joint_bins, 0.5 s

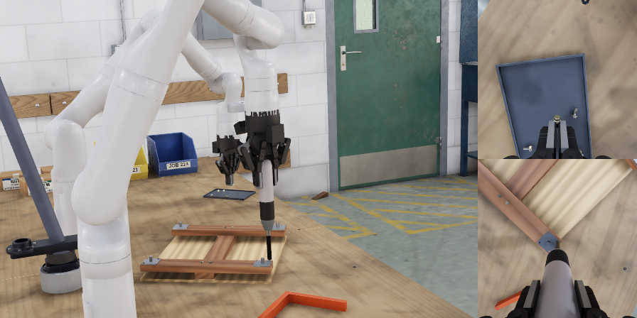R joints -10 25 -47 98 20 65 63, 438 -167 235, 1 1 -100, 97 26 1, 32. L joints -15 49 12 79 -10 54 80, 582 534 62, -2 0 -100, -78 -62 2, 2. Camera -75 -1509 584, 31 93 -21, 94 -33 -5

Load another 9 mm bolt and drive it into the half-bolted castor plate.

128 128 128 129 128 126 128 0 104 102 92 169 111 133 174 0
